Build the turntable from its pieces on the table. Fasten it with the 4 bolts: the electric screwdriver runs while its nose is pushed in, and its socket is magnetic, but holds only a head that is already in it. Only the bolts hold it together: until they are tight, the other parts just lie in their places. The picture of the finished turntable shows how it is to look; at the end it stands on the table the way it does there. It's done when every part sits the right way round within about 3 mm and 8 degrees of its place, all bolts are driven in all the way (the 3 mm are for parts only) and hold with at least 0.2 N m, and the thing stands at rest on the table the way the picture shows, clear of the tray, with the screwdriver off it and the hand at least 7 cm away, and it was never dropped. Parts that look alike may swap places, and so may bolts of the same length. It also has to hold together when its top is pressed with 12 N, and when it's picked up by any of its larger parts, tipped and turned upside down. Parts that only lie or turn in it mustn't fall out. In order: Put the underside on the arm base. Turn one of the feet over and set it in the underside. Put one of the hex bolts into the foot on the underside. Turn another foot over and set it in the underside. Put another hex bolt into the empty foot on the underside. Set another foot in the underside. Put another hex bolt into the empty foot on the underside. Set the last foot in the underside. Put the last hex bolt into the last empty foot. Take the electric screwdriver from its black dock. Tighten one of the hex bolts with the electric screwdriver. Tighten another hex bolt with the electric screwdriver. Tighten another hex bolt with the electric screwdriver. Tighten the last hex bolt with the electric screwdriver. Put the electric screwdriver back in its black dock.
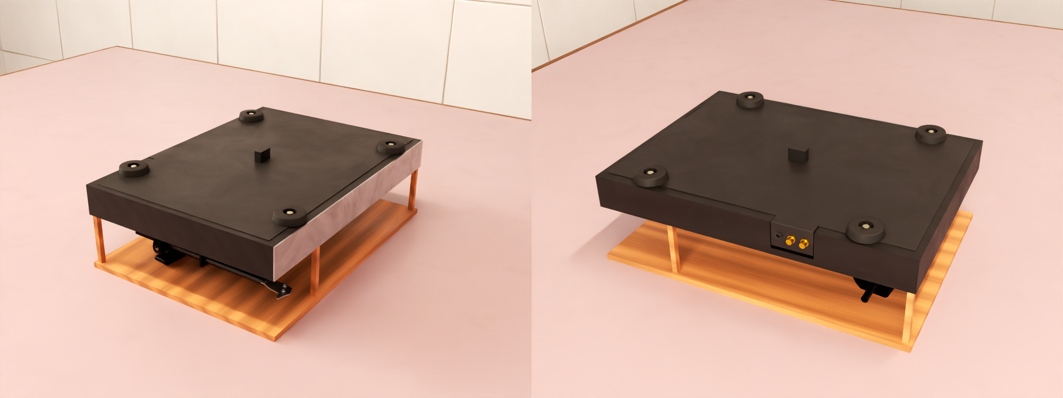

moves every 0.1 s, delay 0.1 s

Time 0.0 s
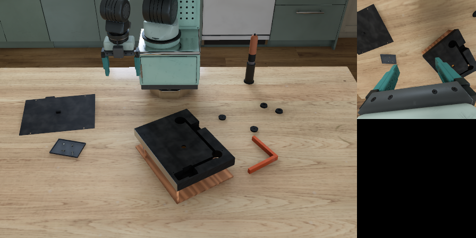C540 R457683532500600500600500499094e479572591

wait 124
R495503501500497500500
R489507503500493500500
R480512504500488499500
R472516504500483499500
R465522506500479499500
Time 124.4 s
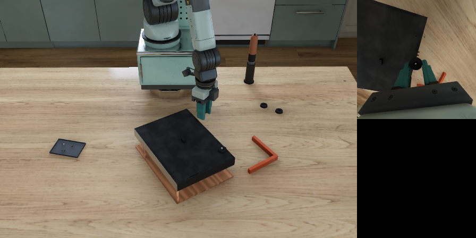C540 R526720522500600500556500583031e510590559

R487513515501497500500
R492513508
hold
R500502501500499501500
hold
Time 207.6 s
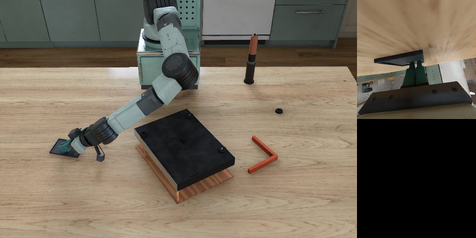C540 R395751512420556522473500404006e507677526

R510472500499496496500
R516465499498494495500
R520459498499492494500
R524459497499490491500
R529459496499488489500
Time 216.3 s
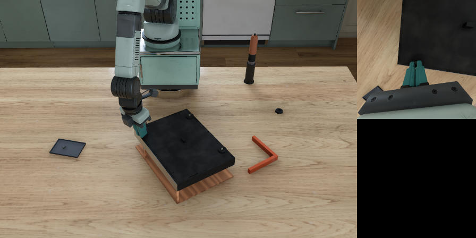C540 R472729506513598515576499435006e473605543

hold
hold
Re504500499
hold
hold
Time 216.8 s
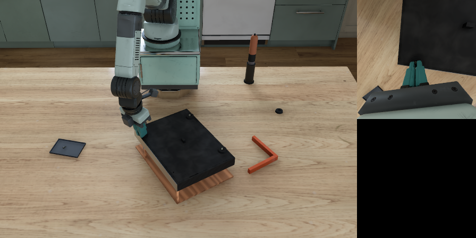C540 R472729506513598515576499435006e474605543

hold
R500501500
hold
R500501500
R500501500
R500502500
hold
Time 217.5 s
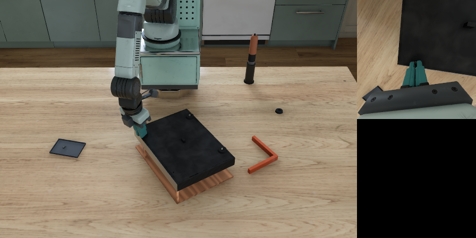C540 R472730506513598515576499435006e474605543

R500500500
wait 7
R501500500
hold
R501500500500500500514
R500500500500500500506
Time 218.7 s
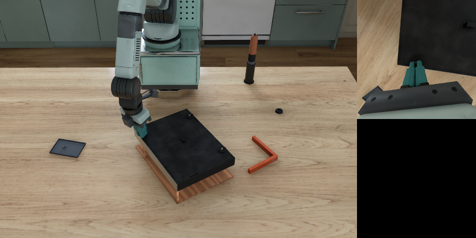C540 R472730506513598515576500435006e474605543

hold
hold
hold
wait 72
R500498500
R502491501
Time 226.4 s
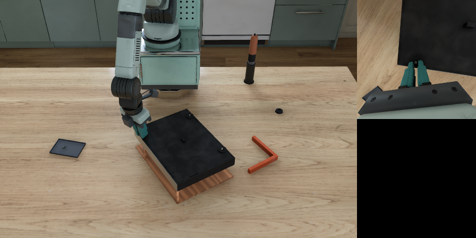C540 R472730506513598515576500435012e474605543

R504483502500499500500
R508479504500497500500
R514480507500494500503
R525489511499491501500
R535496514499488501505
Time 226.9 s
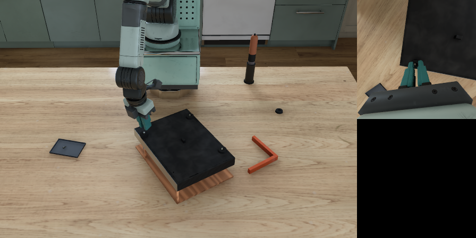C540 R477721508512598515580499440015e477599547

R542500518499485501500
R545500520498484501503
R547499520498483501500
R547498520499483501503
R547498520499483500500
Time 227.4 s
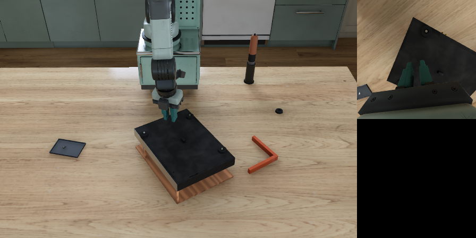C540 R500720518506599515594500465023e490594552

R547500520498483500503
R546500520498483500500
R545500519498484500500
R547499519498483500500
R548498519498483500505
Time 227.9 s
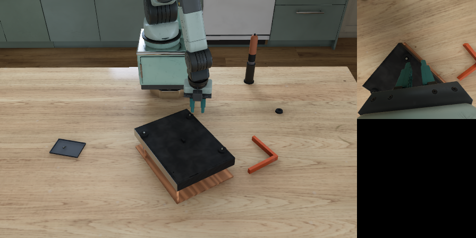C540 R525720529501599512600500495026e504591557

R547499519498483500500
R546500519498483500503
R547500521499483500500
R547500521499483499503
R546500522498483499500
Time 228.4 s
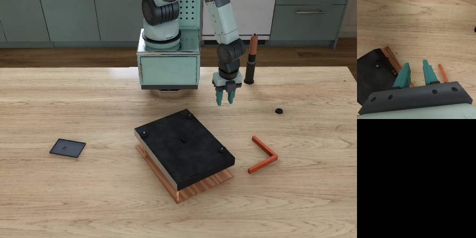C540 R550720540497600509596500527037e520591563

R546500522498483499500
R546501522498483499500
R547503521498483499505
R547506520498483499500
R549509521499483498500
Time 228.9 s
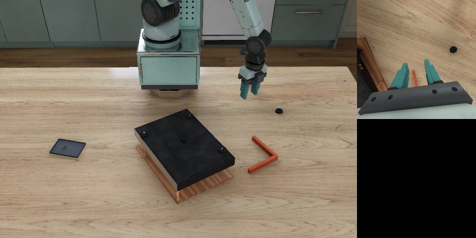C540 R574721551497600504583500555042e533595570

R544514520499484498500
R539518518499486499503
R535520516499488499500
R529519512499490499500
R525520510499491498500
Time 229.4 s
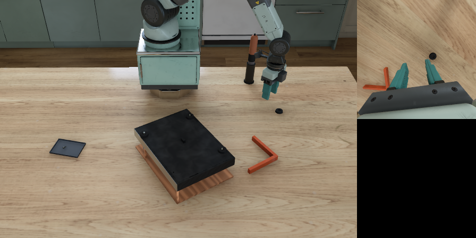C540 R596729561498600502566500575045e548605574

R522522509499492498500
R519525508499493499500
R517528508499494500500
R515529507500494499500
R512528506500495499500
